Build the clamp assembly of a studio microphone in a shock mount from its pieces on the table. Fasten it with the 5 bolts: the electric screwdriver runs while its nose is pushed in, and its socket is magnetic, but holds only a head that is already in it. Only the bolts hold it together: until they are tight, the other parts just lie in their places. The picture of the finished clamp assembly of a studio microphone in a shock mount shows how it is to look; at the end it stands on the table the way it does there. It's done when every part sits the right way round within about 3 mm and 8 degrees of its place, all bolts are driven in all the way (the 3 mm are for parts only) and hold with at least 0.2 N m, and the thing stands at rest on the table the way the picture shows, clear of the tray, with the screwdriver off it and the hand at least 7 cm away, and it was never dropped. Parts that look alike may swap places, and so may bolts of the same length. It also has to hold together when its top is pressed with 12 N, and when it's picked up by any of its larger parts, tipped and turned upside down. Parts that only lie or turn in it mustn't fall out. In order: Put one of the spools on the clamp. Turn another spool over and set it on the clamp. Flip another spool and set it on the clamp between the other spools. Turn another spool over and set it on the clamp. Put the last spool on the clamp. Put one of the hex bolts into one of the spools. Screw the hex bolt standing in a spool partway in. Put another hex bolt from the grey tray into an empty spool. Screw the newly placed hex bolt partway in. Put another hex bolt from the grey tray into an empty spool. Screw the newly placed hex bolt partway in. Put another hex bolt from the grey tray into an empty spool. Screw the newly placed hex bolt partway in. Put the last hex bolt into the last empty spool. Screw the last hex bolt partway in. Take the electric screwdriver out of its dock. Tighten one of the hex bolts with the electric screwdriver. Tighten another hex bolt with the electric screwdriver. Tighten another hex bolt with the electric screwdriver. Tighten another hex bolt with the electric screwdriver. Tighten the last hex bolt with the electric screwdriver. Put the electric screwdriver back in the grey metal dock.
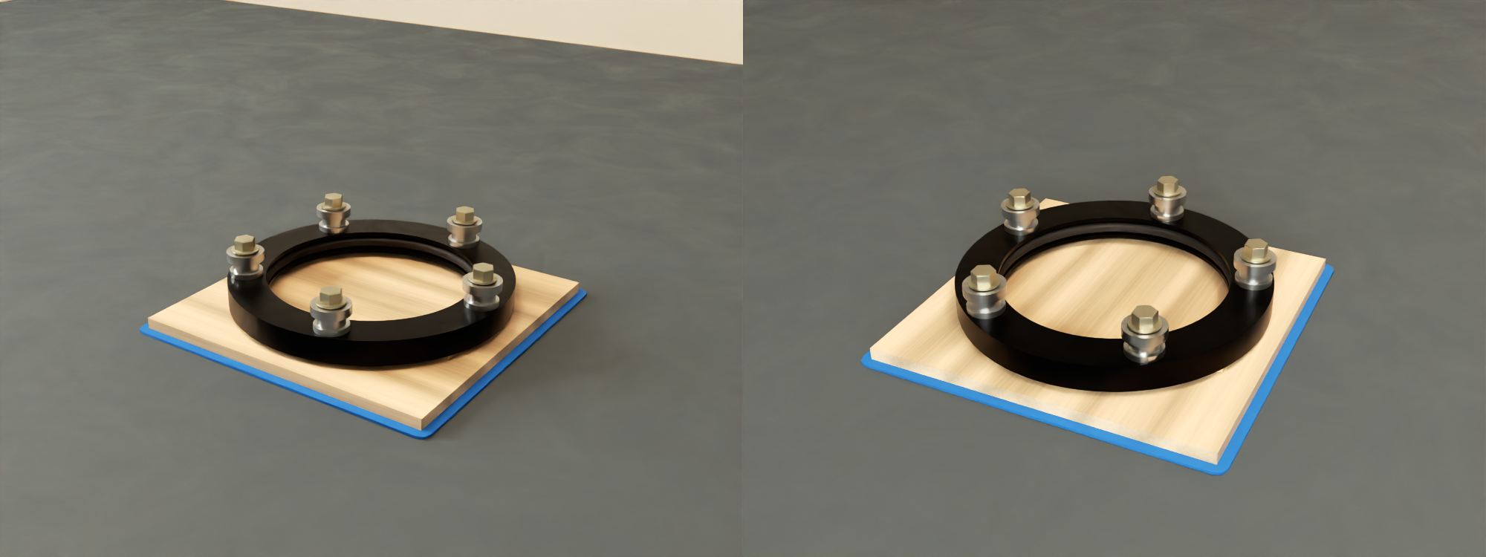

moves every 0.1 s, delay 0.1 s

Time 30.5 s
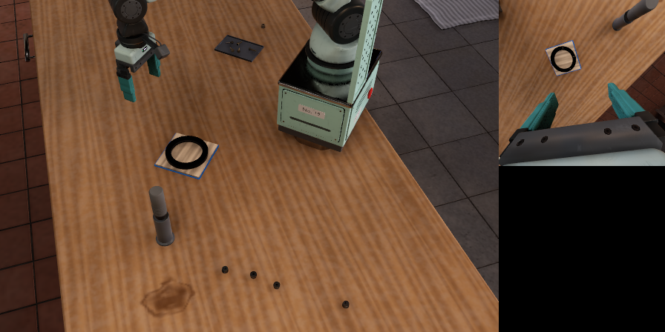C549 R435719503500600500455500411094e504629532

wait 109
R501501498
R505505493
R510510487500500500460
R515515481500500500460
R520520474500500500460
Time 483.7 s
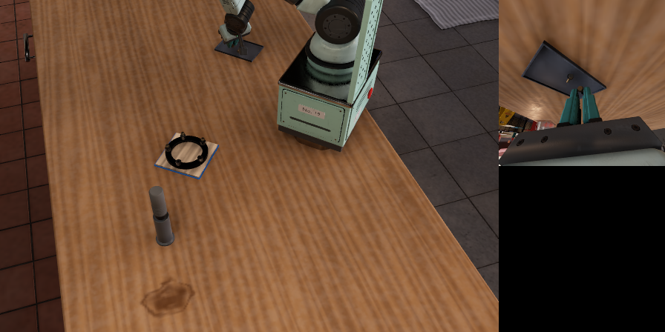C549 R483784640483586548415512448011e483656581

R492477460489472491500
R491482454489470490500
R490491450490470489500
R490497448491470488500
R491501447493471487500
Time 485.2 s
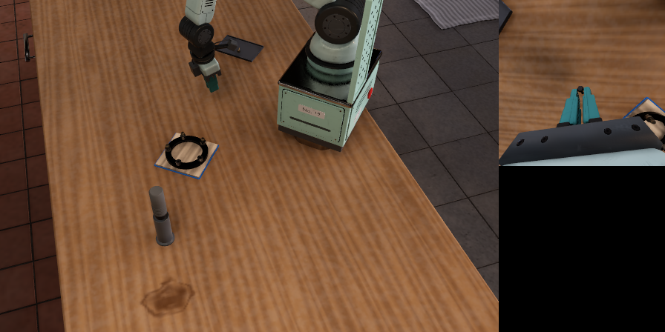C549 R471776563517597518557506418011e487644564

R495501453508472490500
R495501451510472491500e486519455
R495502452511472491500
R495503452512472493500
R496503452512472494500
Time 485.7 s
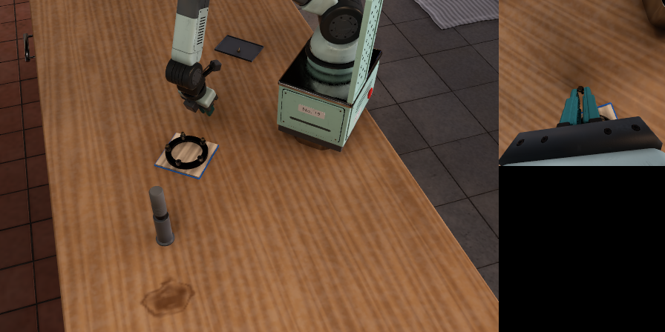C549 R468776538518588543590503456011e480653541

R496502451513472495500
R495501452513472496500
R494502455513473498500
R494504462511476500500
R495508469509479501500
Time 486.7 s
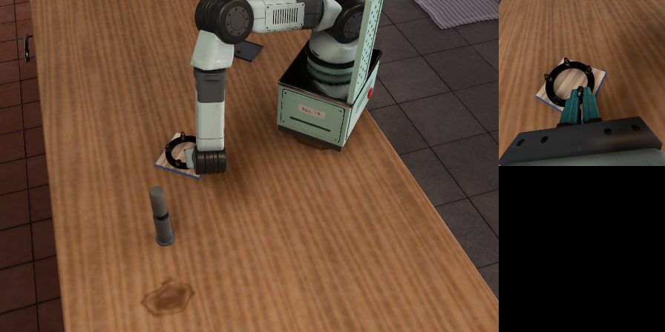C549 R465784507481568571597501525011e485673504

hold
hold
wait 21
R501500499501500500500
R501501499502500500500
R501502499
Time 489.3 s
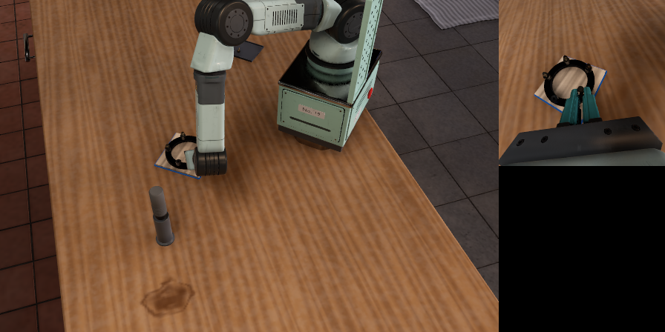C549 R465784506481568571597500526011e486674503

R501502500501500499500
hold
R500501500
hold
R500502500
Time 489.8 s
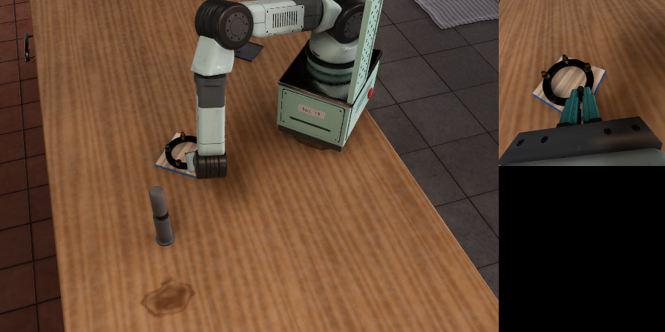C549 R465785506481567572597499526011e485675503

R500502500
R500500500
hold
hold
hold
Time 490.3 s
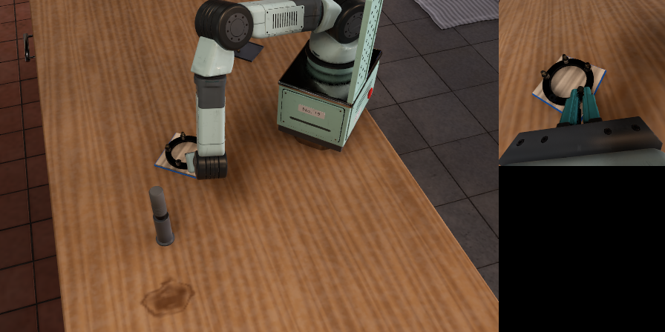C549 R465785506481567572597499526011e485675503

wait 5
R500501500
hold
R499501500
hold
hold
R500500499
R501500499
hold
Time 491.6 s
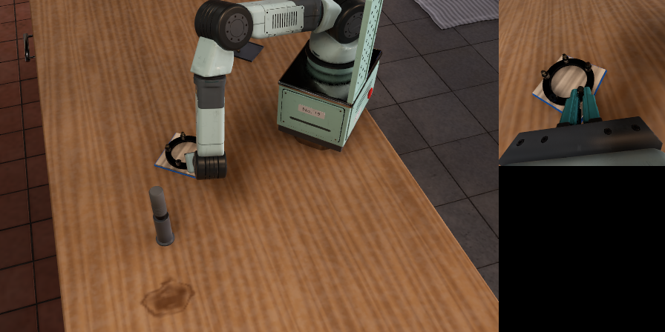C549 R465786506481567572597499526011e485675503

R502500501
hold
R500500501
R499500501
R499500501
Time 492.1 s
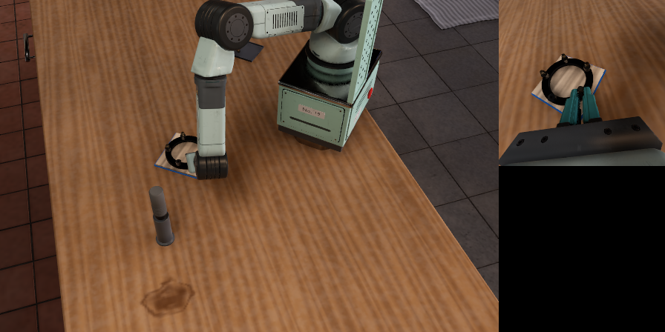C549 R465786506481567572596499526011e485675503

R499500500
hold
hold
hold
hold
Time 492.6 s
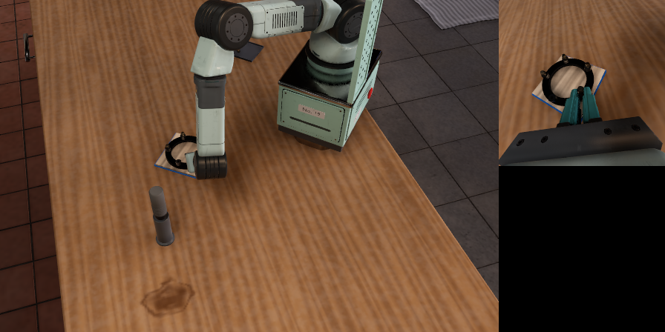C549 R465786506481567572597499526011e485675503

hold
hold
hold
Re515494482
R500500499
hold
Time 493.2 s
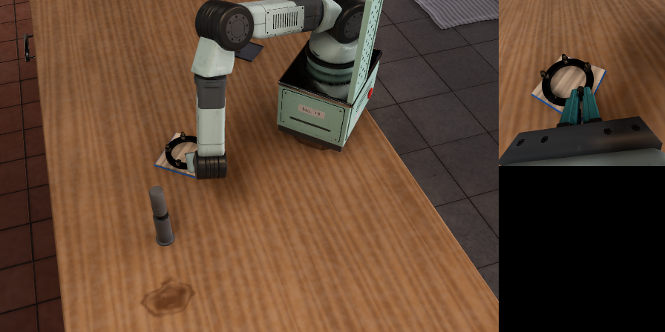C549 R465786506481567572596499526011e489673498

hold
hold
hold
hold
hold
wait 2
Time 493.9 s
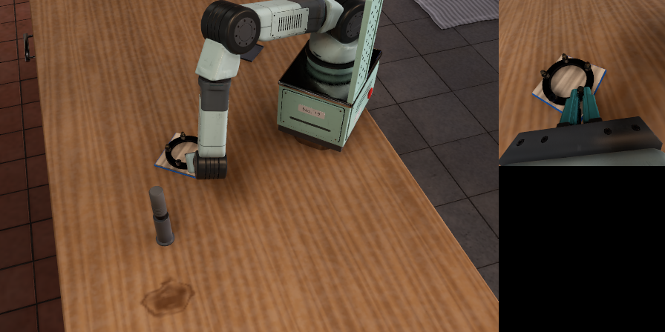C549 R465786506481567572597499526011e489674498

hold
hold
hold
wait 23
R500502500
R500503501
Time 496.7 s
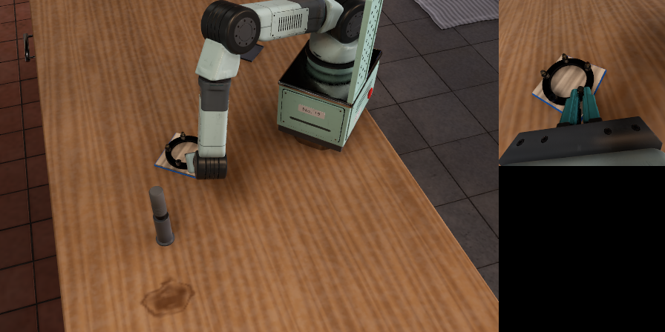C549 R465786506481567572597499526011e489674498

R500505501
R500505500
R500504500500500500514
R500502500500500500507
hold
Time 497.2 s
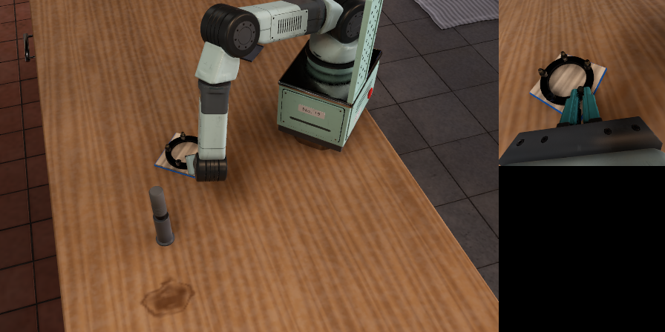C549 R465788506481567572597499526024e489675498

hold
hold
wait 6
Re507498492
hold
hold
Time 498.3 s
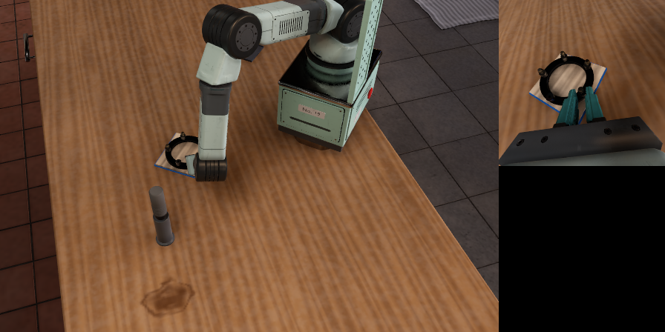C549 R465788506481567572597499526018e491675496

hold
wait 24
R500499500496498499500
R500499500490495497500
R500498500484492495500
R500497501480491493500
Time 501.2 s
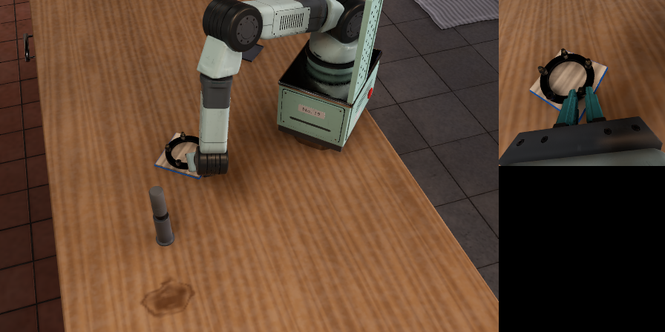C549 R465788506480576562595499532018e490668500

R500497501479490492506
R500497501479489491500
R501497501479488490500
R500497503479487489500
R499499503480485488500
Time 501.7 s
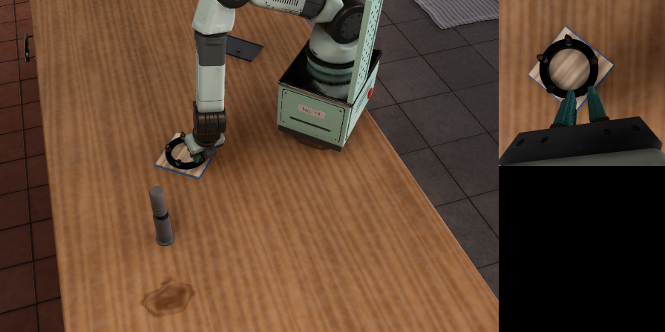C549 R465786507487597522584499554024e486654520

R499500504481482486500
R498499503485474487500
R498499502490464490500
R499499500496457495500
R500501501499453498500
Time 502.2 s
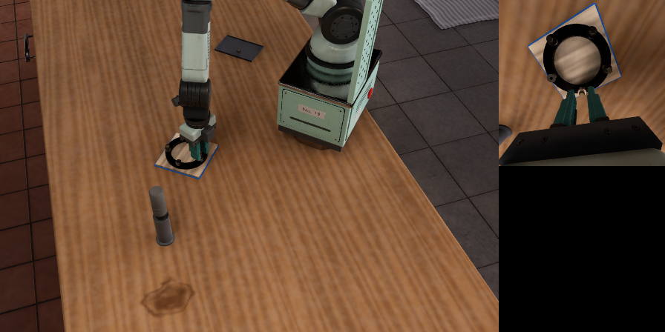C549 R465786508500600501547500588024e477656547

R500501500500453500500
R500501500500453500500
R500500499500453500500
R500500500500452500500
R500500500500454500500
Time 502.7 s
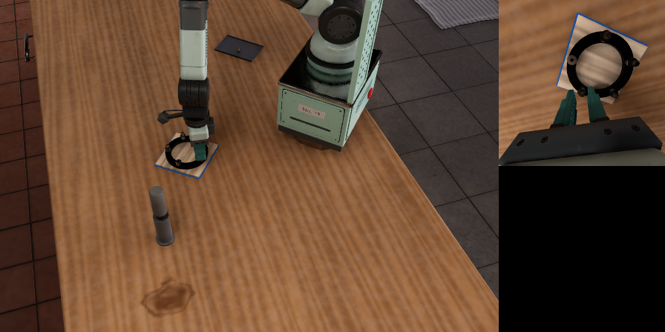C549 R465786508500600500464500593024e475661554

R500500500500460500500
R500500500500471500500
R500500500500485500500
R500500500500496500500
hold
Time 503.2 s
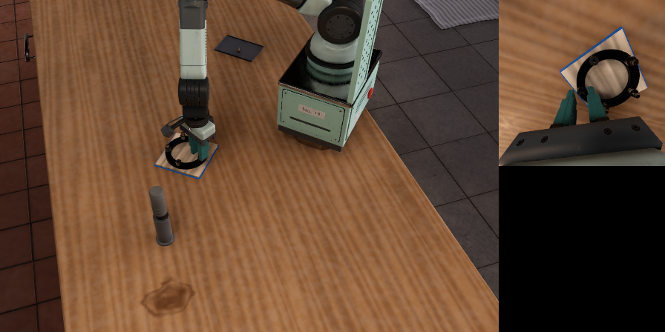C549 R465786508500600500428500570024e474662557

R500500500
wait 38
R500500500499500499500
R500500500497500497500
R500500501495500496500
R500500501494500496500
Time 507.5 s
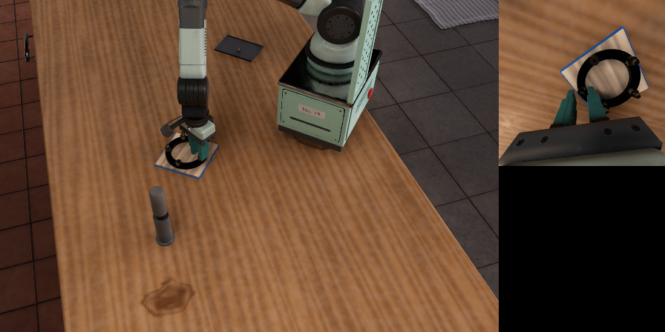C549 R465786508502600498429503570024e474664561

R500500500495500497496
hold
R500500500499500499500
R500500500500500499496
R500500500500500500500
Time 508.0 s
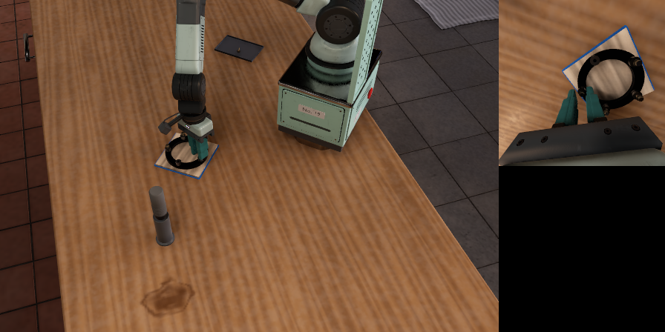C549 R465786508507599492429510570016e474666565

R500500500500500500496
hold
R500500500500500500497
hold
R500500500500500500497
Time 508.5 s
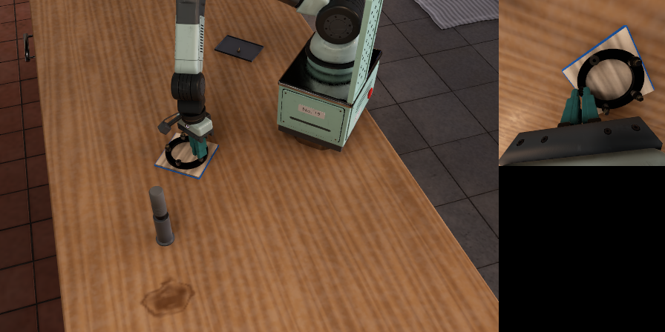C549 R465786508506599492429510570009e474666565

hold
hold
R500500499501500501500
R500500499503500503500
R500500499505500504500
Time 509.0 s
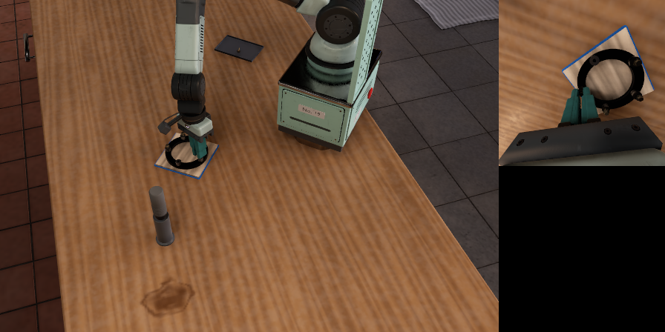C549 R465786508505600493429509570008e474665563

R500500500506500504500
R500500500505500504500
R500500500
hold
hold
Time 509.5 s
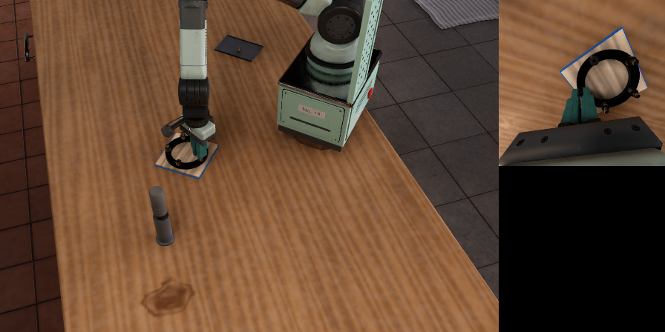C549 R465786508499600500429499570008e474662556

hold
Re503492488
hold
hold
hold
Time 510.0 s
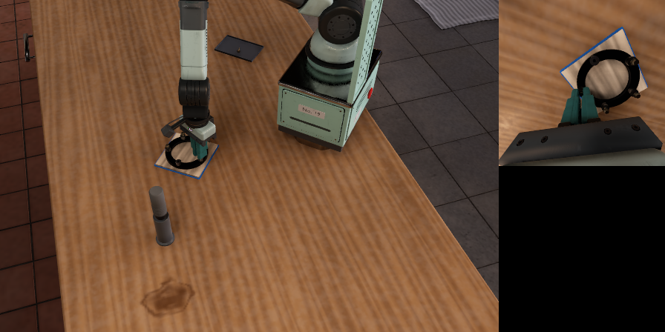C549 R465786508500600500429500570008e475660553

hold
R500501500
R500502500500503500500
R500502500500511500500
R500502500500522500500
R500502500500533500500
R500502500500541500500
